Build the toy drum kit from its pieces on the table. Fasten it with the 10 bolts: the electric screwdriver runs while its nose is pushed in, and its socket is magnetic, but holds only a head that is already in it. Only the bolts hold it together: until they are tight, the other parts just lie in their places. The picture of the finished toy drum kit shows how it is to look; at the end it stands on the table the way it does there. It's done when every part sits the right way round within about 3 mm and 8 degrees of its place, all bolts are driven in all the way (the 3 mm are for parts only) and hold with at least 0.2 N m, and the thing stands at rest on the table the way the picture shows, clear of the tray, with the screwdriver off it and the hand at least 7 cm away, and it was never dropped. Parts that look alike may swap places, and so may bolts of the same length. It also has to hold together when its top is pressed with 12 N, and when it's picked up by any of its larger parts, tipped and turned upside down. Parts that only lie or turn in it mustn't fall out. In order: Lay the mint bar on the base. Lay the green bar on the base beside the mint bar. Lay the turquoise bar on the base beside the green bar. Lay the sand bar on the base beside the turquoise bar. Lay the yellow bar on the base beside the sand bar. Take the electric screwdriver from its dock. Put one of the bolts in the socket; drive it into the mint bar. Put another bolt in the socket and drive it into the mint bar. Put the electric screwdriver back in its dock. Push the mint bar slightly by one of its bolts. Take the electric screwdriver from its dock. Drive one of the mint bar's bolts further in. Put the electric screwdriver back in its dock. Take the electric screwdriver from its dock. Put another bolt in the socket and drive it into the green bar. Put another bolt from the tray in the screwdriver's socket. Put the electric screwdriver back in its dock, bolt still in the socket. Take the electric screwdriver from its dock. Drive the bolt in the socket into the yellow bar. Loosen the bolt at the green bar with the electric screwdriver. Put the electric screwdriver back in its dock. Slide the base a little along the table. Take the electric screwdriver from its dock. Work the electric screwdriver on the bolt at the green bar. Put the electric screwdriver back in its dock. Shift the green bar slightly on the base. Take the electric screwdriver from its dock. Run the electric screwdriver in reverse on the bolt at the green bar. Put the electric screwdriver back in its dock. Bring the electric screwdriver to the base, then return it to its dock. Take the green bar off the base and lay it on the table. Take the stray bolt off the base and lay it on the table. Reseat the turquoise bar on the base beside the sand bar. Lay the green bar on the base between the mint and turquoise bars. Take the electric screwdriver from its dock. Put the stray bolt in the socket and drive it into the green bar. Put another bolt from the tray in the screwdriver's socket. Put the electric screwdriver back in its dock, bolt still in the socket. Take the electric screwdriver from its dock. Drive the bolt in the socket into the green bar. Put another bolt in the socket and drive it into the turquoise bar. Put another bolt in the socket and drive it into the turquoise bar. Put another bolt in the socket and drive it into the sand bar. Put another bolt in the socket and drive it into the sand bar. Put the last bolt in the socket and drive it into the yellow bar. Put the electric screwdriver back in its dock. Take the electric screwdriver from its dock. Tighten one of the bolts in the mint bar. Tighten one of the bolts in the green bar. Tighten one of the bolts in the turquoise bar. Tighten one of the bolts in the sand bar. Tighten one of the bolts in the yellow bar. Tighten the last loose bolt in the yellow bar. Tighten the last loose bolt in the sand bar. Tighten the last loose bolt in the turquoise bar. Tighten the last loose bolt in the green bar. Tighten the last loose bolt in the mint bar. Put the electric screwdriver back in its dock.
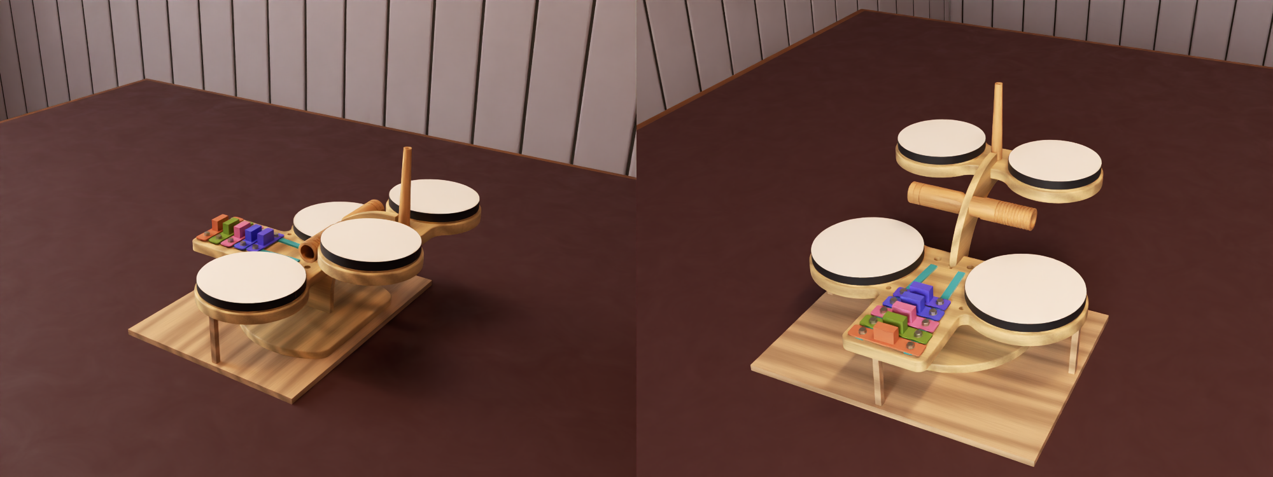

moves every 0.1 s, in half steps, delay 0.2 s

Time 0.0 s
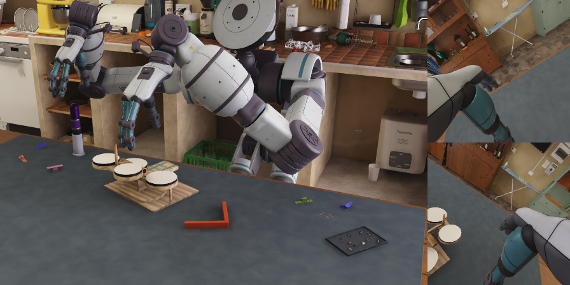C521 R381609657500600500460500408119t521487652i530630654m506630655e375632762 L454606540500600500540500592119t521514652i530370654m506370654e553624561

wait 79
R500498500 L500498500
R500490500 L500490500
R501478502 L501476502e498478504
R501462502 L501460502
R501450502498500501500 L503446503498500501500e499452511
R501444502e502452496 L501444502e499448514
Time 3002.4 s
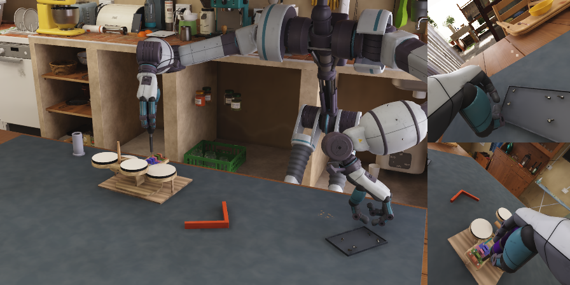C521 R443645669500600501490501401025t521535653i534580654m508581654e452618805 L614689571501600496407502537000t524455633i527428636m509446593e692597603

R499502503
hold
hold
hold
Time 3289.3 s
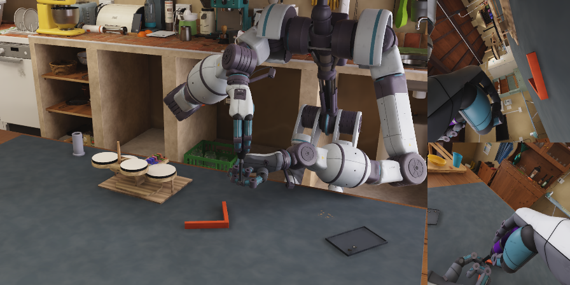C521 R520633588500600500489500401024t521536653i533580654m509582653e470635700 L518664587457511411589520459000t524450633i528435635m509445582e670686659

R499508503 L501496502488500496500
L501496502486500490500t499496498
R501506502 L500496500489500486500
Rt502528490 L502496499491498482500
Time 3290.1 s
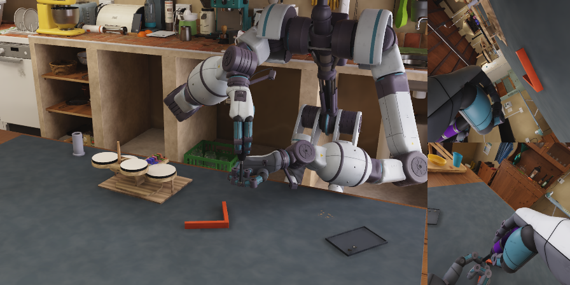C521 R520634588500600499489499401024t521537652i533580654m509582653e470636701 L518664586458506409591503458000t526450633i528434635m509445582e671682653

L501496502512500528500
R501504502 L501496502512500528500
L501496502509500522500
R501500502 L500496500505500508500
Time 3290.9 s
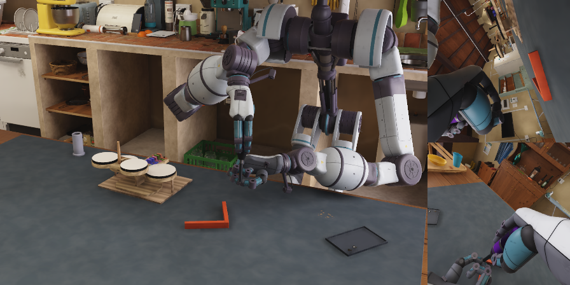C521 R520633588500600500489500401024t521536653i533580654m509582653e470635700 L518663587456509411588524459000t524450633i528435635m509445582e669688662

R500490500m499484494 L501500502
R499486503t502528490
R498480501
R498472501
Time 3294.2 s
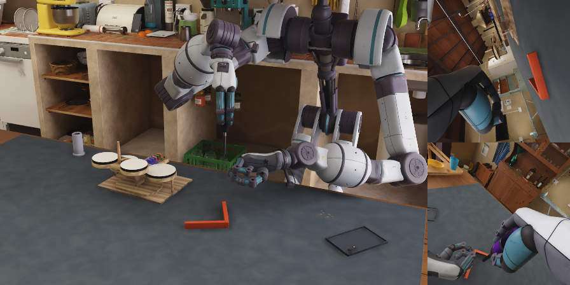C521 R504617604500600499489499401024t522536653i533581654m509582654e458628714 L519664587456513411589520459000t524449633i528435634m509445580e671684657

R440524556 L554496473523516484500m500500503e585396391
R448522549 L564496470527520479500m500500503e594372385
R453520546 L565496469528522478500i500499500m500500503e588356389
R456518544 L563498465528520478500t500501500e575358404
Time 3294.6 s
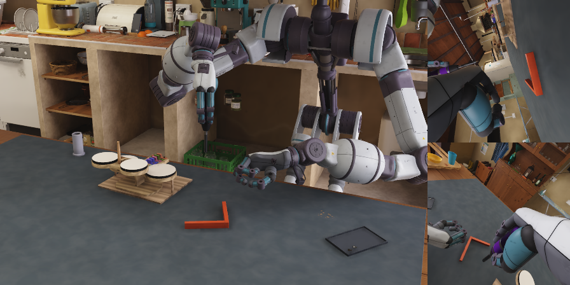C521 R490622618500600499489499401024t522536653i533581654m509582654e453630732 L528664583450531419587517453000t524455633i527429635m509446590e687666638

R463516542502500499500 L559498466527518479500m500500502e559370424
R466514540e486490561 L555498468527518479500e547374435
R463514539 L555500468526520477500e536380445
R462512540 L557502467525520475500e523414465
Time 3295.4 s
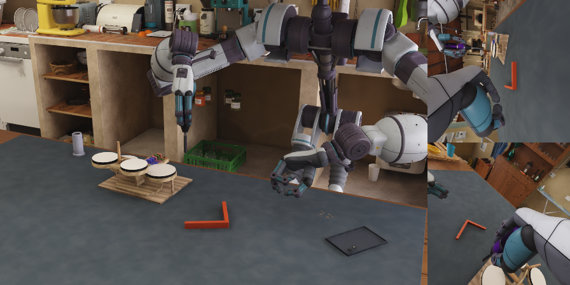C521 R474629634501600500489500401024t522537653i533581654m509582654e447627759 L551666571449568448577510437000t524455633i527428635m509446593e703628617

R436530561 L585522452532530457500
R438528560 L584526453529530456500e445466461
R440526559 L580530455526528455500
R446524553 L577532457524528455500
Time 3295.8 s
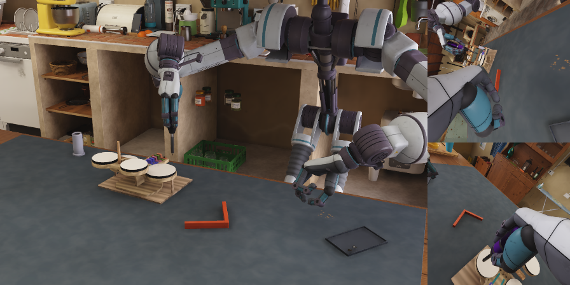C521 R460636648501600500489500401024t522536653i533580654m509582654e446621780 L571672562465591477563504422000t524455633i527428635m509446593e696622611

R455522542 L573536459521530454500
R469518529 L565536464517538459500e410466464
R480512517 L550534471511548465500
R489504509 L533528482506560475500
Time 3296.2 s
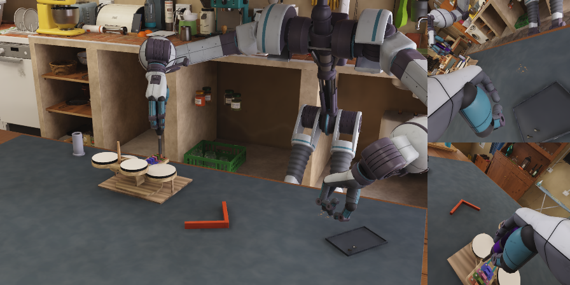C521 R451641656501600500489500401024t521537653i533580654m509582654e446612793 L586678555487599494548501412000t524455633i527428635m509446593e681617604

L515526493504570483500e408488482
R498496501 L502522499501574490500
R500498500 L496520500500574493500e425470485
L496520500500570493500e435456486
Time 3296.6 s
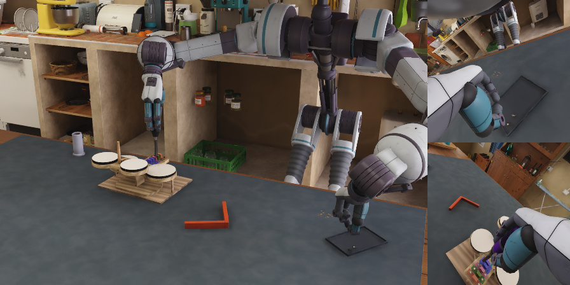C521 R449642658501600500489500401024t522537653i533581654m509582654e447611795 L593684552499600501505501400000t524455633i527428635m509446593e664614600

L496514498499566494500e448456488
L498514501499554494500e462470493
L498508501500538496500e475472494
L500504500501522497500
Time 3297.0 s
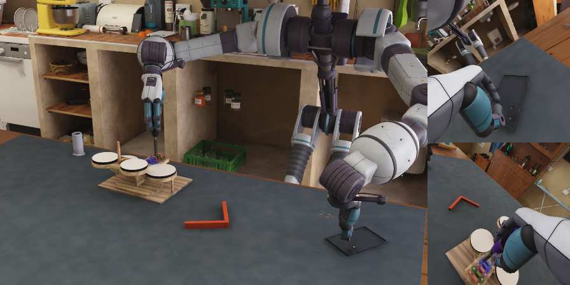C521 R449642658501600500489500401024t522537653i533581654m509582654e447611795 L592688552503600501454502411000t524455633i527428635m509446593e654606598

hold
hold
hold
hold
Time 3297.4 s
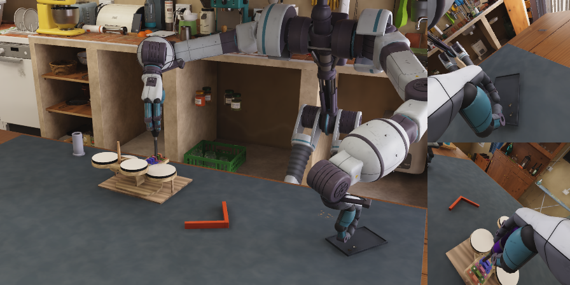C521 R449642658501600500489500401024t522537653i533581654m509582654e447611795 L592688552504600501446503416000t524455633i527428635m509446593e652604597

hold
hold
hold
hold
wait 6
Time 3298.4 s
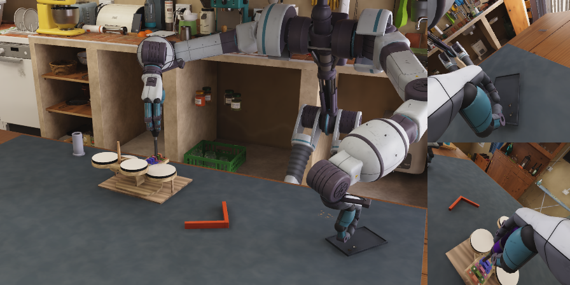C521 R449642658501600500489500401024t522537653i533581654m509582654e447611795 L592688552504600501446503416000t524455633i527428635m509446593e652604597

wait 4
R500500500
R501506497
R502512496
R502514496
R501510497t501528490
R502504499
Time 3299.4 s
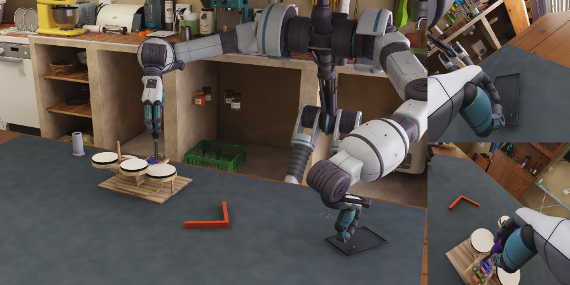C521 R449644657501600500489500401024t522537653i533581654m509582654e447612795 L592688552504600501446503416000t524455633i527428635m509446593e652604597

hold
hold
hold
hold
hold
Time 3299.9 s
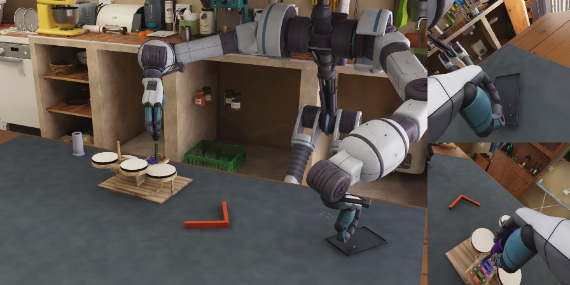C521 R449645657501600500489500401024t521537652i533581654m509582654e447613795 L592688552504600501446503416000t524455633i527428635m509446593e652604597

hold
R500498500
Ri499491498
R500500500
hold
Rt501527490
Rt501526491
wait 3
R501498502
hold
R500498500t501525492
R500498500
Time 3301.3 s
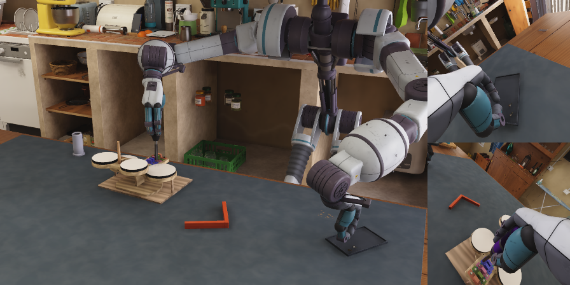C521 R449646657501600500489500401025t521536653i533580655m509582654e447613795 L592688552504600501446503416000t524455633i527428635m509446593e652604597

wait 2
Ri498492498m500485494
hold
R500498500
hold
R500498500498500501500
R500500500
hold
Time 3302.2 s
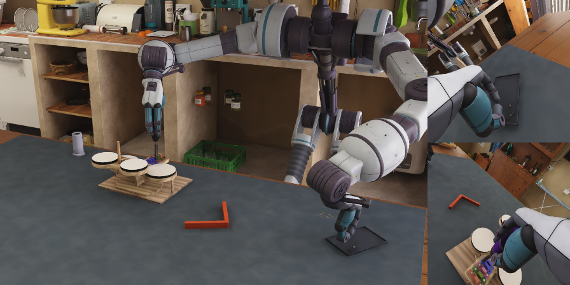C521 R449646657501600500489500401025t521536653i533581655m509582654e447613795 L592688552504600501446503416000t524455633i527428635m509446593e652604597

hold
R500498500
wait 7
R500500500501500497500
hold
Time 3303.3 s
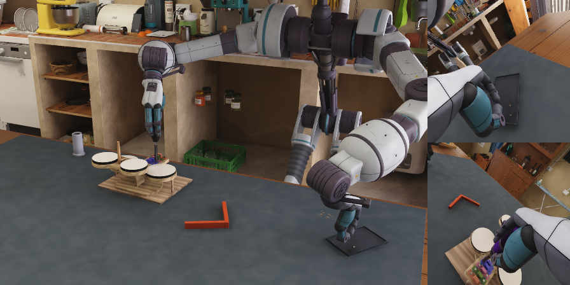C521 R449646657500600499489499401025t521536653i533581655m509582654e447613795 L592688552504600501446503416000t524455633i527428635m509446593e652604597

hold
R503500501
hold
hold
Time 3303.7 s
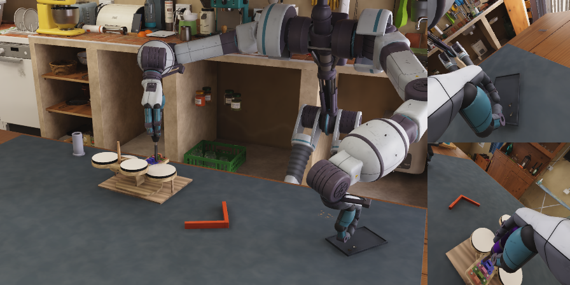C521 R449646657502600500489500401025t521536653i533581655m509582654e447613795 L592688552504600501446503416000t524455633i527428635m509446593e652604597

hold
hold
hold
hold
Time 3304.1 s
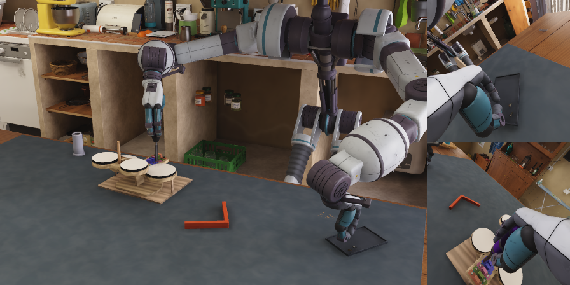C521 R449647657502600500489500401025t521536653i533581655m509582654e447613795 L592688552504600501446503416000t524455633i527428635m509446593e652604597

hold
hold
hold
hold
hold
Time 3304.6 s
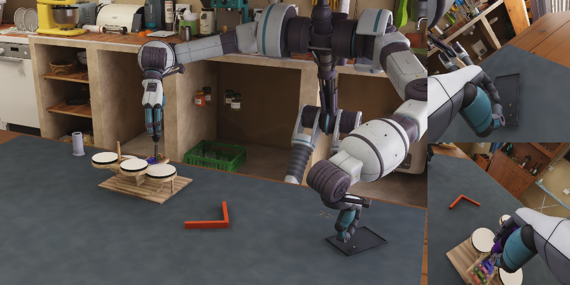C521 R449647657502600500489500401025t521536653i533581655m509582654e447613795 L592688552504600501446503416000t524455633i527428635m509446593e652604597

R502498499
R503496498499500503500
R500496500
R495496503
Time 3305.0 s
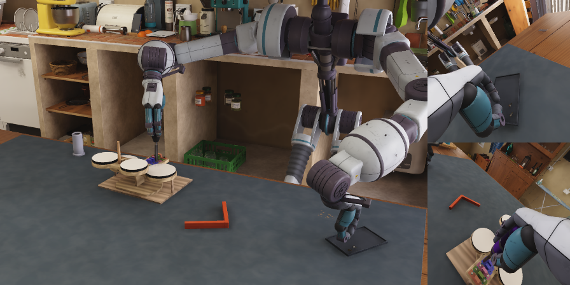C521 R450646657501600500489500401025t521536653i533581655m509582654e447613795 L592688552504600501446503416000t524455633i527428635m509446593e652604597

hold
hold
hold
hold
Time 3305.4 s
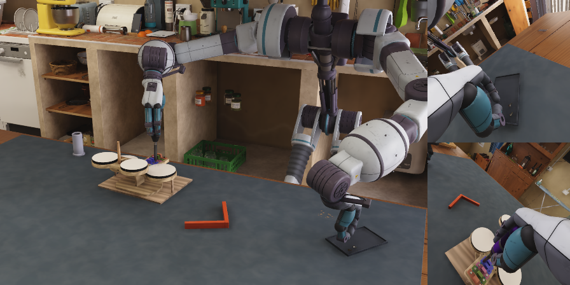C521 R449646657500600499489499401025t521536653i533581655m509582654e447612795 L592688552504600501446503416000t524455633i527428635m509446593e652604597

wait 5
Rt502525492
hold
hold
hold
hold
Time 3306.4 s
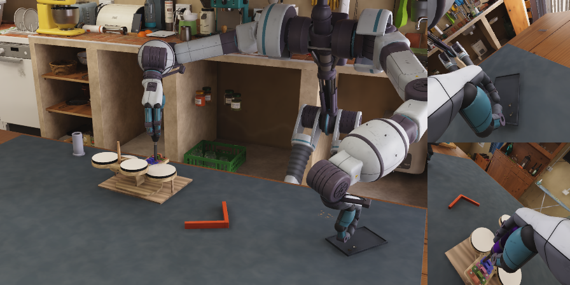C521 R449646657500600499489499401025t522536653i533581655m509582654e447612795 L592688552504600501446503416000t524455633i527428635m509446593e652604597

R503498501
R504500502
hold
hold
R500500500
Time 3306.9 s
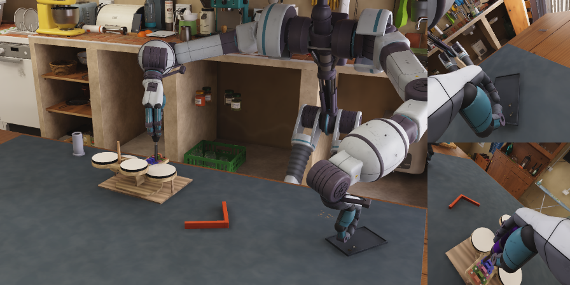C521 R449647657500600499489499401025t522536653i533581655m509582654e447612796 L592688552504600501446503416000t524455633i527428635m509446593e652604597

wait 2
R501500502
R499500503
hold
R497498499
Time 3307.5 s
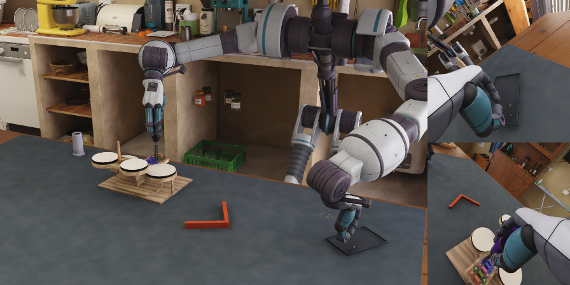C521 R449647657500600499489499401025t522536653i533581655m509582654e447612796 L592688552504600501446503416000t524455633i527428635m509446593e652604597

hold
R498500497
R501500497
R503498498
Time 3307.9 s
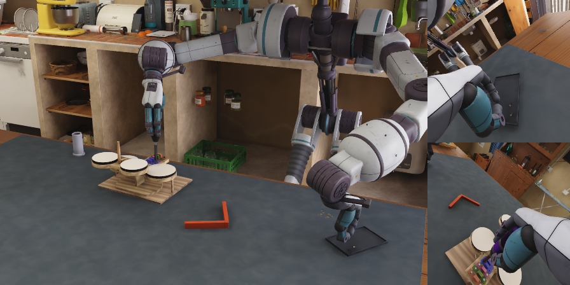C521 R449647657501600499489499401025t522536653i533581655m509582654e447612796 L592688552504600501446503416000t524455633i527428635m509446593e652604597

R503498498i499491497
R504498500
Rt501526491
R502498503m499484494
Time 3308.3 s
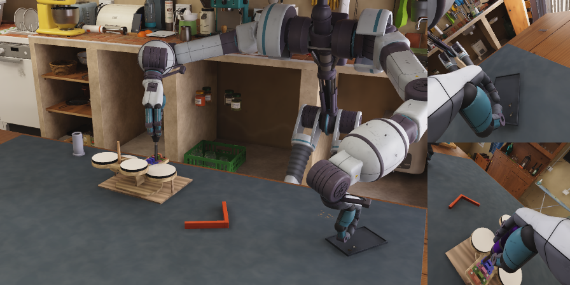C521 R450647657500600500489500401025t522536653i534580654m509582654e447613795 L592688552504600501446503416000t524455633i527428635m509446593e652604597

R500498504t501527491
R499498506i498490497
R498498504
R497498502
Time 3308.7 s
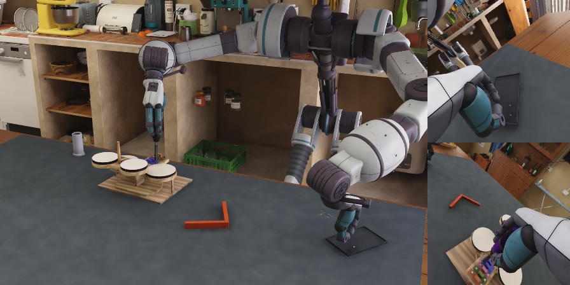C521 R450647658500600499489499401025t522536653i534580654m509582654e447612796 L592688552504600501446503416000t524455633i527428635m509446593e652604597

R497498499t502527491
R499500498
R501498497
R503498498
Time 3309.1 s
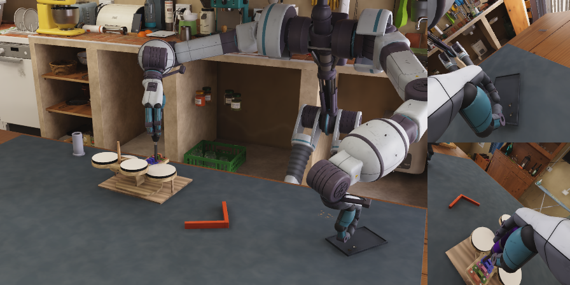C521 R449647658500600499489499401025t522536653i533580654m509582654e447612796 L592688552504600501446503416000t524455633i527428635m509446593e652604597

hold
R504500500
hold
R503498501
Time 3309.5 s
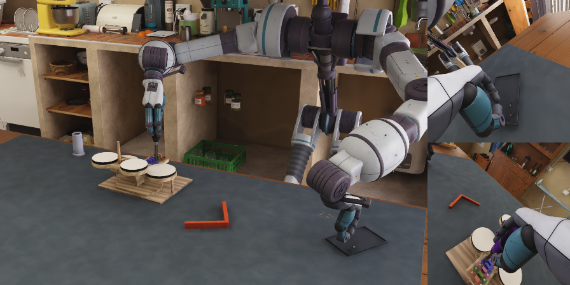C521 R450647657500600499489499401025t522536653i533580654m509582654e447612796 L592688552504600501446503416000t524455633i527428635m509446593e652604597

R501498502
R500498504
hold
R498498501
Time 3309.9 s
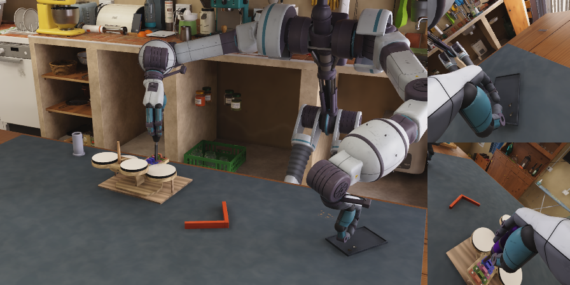C521 R450647658500600499489499401025t522536653i533580654m509582654e447612796 L592688552504600501446503416000t524455633i527428635m509446593e652604597

hold
hold
R499500498
hold
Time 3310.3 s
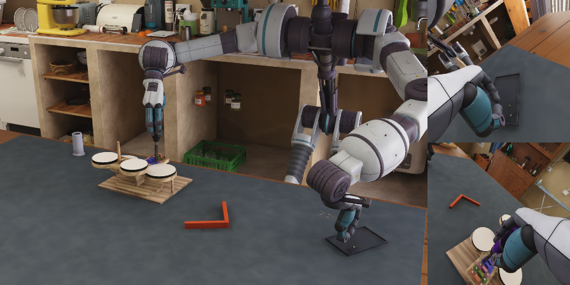C521 R450647658500600499489499401025t522536653i533580654m509582654e447612796 L592688552504600501446503416000t524455633i527428635m509446593e652604597

hold
hold
hold
Re503510498
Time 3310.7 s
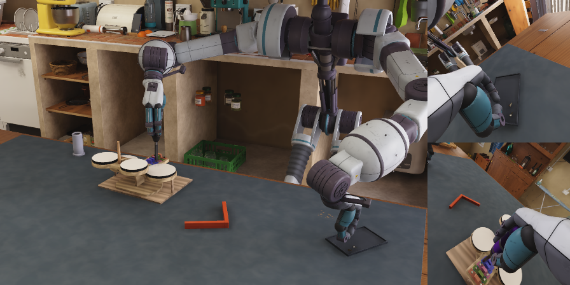C521 R449647658500600499489499401025t522536653i533580654m509582654e447612796 L592688552504600501446503416000t524455633i527428635m509446593e652604597

hold
hold
hold
hold
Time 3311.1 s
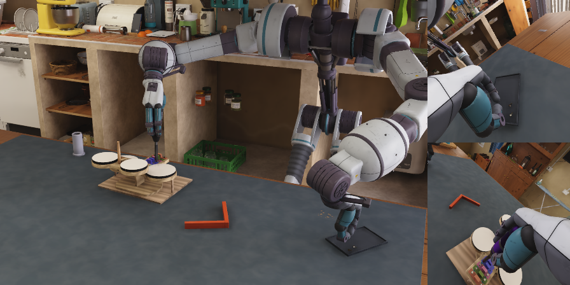C521 R449647658500600499489499401025t522536653i533580654m509582654e448613796 L592688552504600501446503416000t524455633i527428635m509446593e652604598

Rm499484493 L500500500
hold
hold
R500498500
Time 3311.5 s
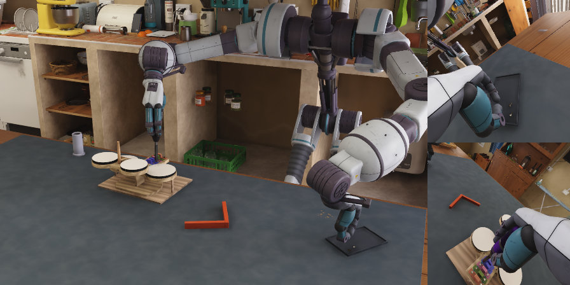C521 R449647658500600499489500401024t522536653i533580654m509582654e448613796 L592688552504600501446503416000t524455633i527428635m509446593e652604598

R500496500502498499500t502528490
hold
R499494498499500498500
Rm500483493
hold
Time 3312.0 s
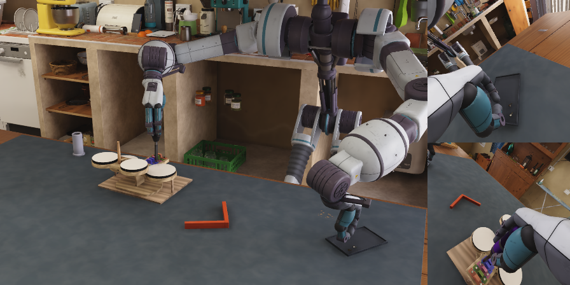C521 R449646658501600500490500401024t522537653i533580654m509582654e448613795 L592689552504600501446503416000t524455633i527428635m509446593e652604598

hold
R500498500
hold
Rm499484493
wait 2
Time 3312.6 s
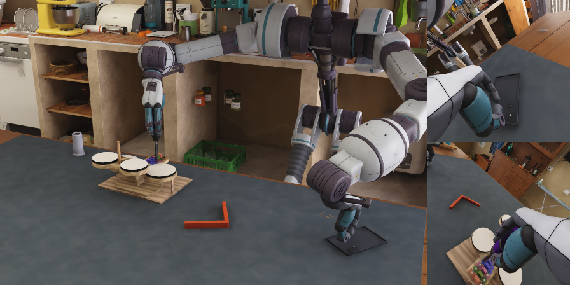C521 R449646657502600500490500401024t522537653i533580654m510582654e448613795 L592688552504600501446503416000t524455633i527428635m509446593e652604598

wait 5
R498498501
hold
R497498499
hold
R500498500
hold
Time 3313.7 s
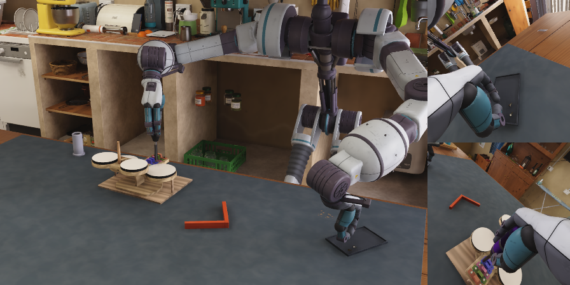C521 R449646657502600500490500401024t522537653i533580654m510582654e448614795 L592688552504600501446503416000t524455633i527428635m509446593e652604598

hold
R498498501
R499500498
hold
R502498496
R504496500
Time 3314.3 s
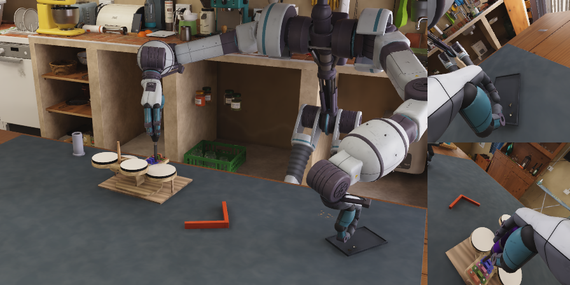C521 R449647657502600500490500401024t522537653i533580654m510582654e448614795 L592688552504600501446503416000t524455633i527428635m509446593e652604598

R506498501
R503500505
hold
R499498506
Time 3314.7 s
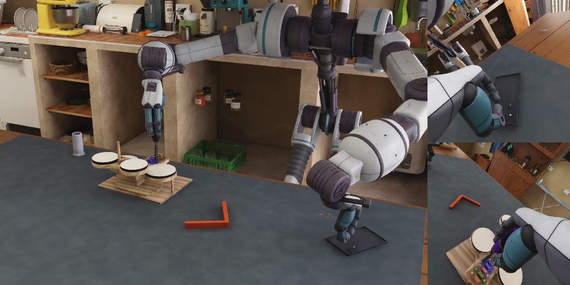C521 R449647657501600499490500401024t522537653i533580654m510582653e448614795 L592688552504600501446503416000t524455633i527428635m509446593e652604598

R498498504
R495498503
R494498499
R495498496
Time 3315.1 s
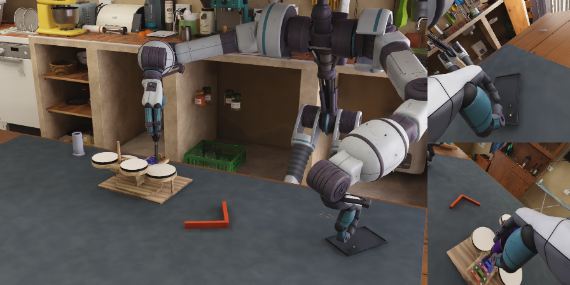C521 R449647658502600499490500401024t522536653i533580654m510582653e448613796 L592688552504600501446503416000t524455633i527428635m509446593e652604598

hold
R500500496
R503498498
R506498499
